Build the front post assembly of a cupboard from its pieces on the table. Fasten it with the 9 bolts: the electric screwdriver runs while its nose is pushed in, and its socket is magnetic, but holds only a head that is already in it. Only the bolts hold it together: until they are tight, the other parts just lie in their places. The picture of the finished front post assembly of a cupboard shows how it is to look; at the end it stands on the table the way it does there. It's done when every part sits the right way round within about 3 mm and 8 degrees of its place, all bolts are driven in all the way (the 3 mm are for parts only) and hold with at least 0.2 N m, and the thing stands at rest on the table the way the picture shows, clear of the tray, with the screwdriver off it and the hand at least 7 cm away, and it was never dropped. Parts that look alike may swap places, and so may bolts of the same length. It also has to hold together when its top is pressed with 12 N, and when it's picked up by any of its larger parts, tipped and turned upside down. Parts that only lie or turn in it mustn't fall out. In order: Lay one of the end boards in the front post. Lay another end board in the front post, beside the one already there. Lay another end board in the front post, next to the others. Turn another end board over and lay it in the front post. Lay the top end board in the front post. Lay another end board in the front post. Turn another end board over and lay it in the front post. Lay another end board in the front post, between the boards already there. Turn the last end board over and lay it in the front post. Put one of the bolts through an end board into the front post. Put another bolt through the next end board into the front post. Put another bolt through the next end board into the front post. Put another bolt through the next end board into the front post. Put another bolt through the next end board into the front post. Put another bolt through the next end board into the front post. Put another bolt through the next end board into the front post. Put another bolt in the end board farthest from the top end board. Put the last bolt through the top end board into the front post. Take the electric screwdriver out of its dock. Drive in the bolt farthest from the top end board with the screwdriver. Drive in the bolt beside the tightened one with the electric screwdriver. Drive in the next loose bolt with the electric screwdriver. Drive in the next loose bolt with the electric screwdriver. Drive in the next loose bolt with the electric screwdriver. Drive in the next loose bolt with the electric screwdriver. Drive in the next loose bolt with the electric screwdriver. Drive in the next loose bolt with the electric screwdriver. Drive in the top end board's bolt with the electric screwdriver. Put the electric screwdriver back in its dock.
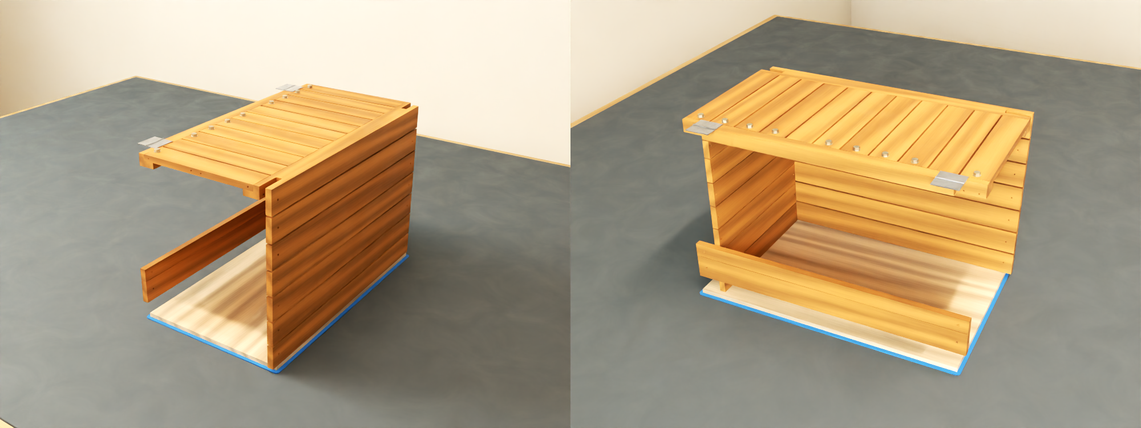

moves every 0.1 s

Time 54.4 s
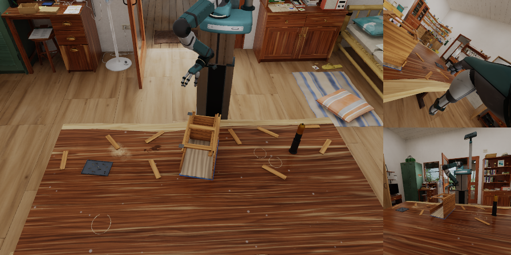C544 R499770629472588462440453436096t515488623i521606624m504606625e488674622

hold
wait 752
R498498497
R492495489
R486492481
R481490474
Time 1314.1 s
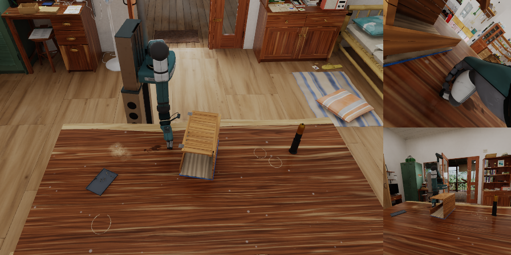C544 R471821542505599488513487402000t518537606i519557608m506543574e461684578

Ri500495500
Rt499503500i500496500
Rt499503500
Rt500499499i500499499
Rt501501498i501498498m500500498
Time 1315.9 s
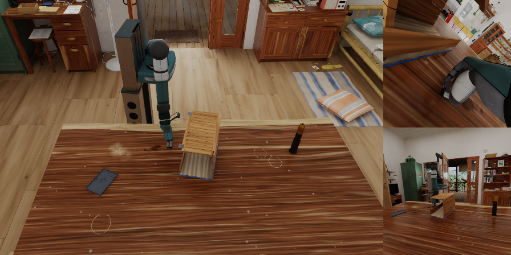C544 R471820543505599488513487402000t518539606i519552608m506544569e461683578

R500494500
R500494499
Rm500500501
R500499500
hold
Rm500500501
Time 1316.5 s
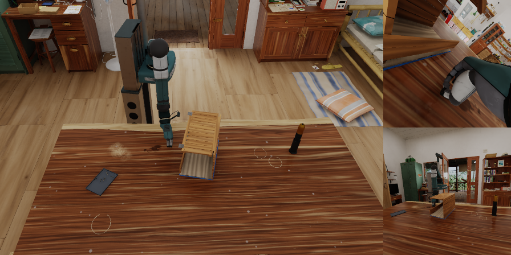C544 R471818543505599487513487402000t518539607i519552608m506544572e460681579

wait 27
R500498500
R501491500
R501482500499499501500
R502472498498497502500
R504465496497495504500
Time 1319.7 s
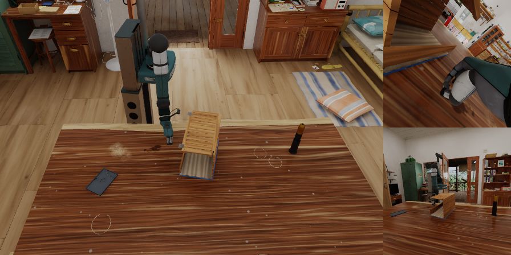C544 R471810542504599486515486402000t518539607i519552608m506544572e460675584

R506458495496493505500
R507454496495491506500
R508451497494490507500
R509450497494490507500
R511449495494490507500
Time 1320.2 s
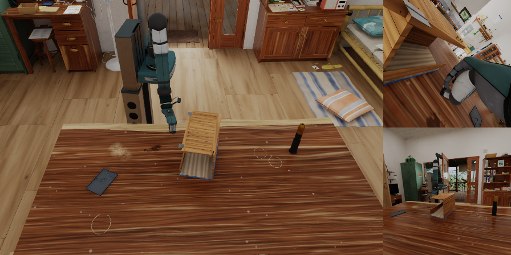C544 R475786540495597477532479408000t518539607i519552608m506544572e459656602

R511450494494489508500
R511458494493489509500
R511467495492488510500
R512478494491488510500
R513485494490488510500
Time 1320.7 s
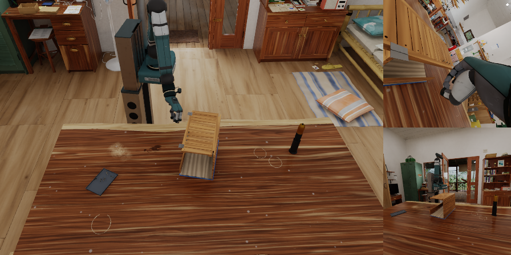C544 R480765536485591462555475420000t518539607i519552608m506544572e458646618

R514490493490488510500
R514493493491489510500
R513497493490489510500
R513500494490489510500
R514501494490489511500
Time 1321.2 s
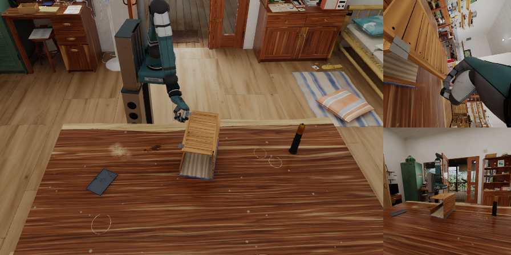C544 R486761531478579442575476438000t518539607i519552608m506544572e461647616

R514501495489489511500
R514502495489490510500
R514503495489491510500
R514502495489491511500
R513502496489491511500
